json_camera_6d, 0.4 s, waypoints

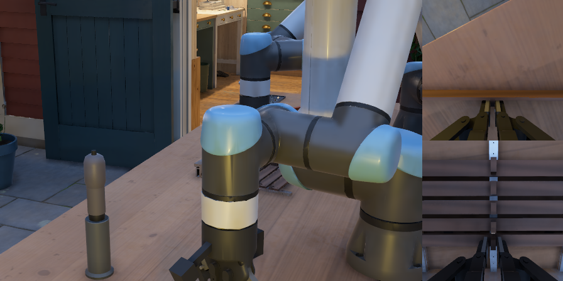R 109 27 1522, 0 96 28, -49 25 -84, 15. L 24 246 839, -1 96 29, -69 -22 69, 7. Camera 513, 1 -96 -29
{"right": {"position": [0.109, 0.027, 1.522], "rotation": [0.874, 0.135, -0.467, -0.486, 0.247, -0.838], "gripper": 0.015}, "left": {"position": [0.024, 0.246, 0.839], "rotation": [-0.722, 0.199, -0.662, -0.692, -0.217, 0.689], "gripper": 0.007}}

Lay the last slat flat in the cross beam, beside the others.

{"right": {"position": [0.109, 0.028, 1.522], "rotation": [0.874, 0.135, -0.467, -0.486, 0.246, -0.838], "gripper": 0.015}, "left": {"position": [0.024, 0.233, 0.835], "rotation": [-0.722, 0.199, -0.662, -0.692, -0.218, 0.689], "gripper": 0.000}}
